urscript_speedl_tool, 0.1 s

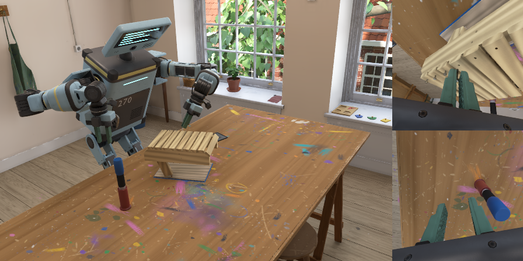R -408 589 1290, 0 100 0, 97 0 -25, 35. L -94 663 1578, -49 85 -19, 36 0 -93, 6. Base. Camera 868, -2 40 92, 100 6 0

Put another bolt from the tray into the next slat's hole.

speedl(in_tool([0.000, 0.000, 0.000, 0.00, 0.00, 0.00]), a=5) # right
rq_move(174) # right
speedl(in_tool([0.012, 0.001, 0.010, 0.00, 0.00, 0.00]), a=5) # left
rq_move(255) # left
set_base([0.000, 0.000, 0.00])
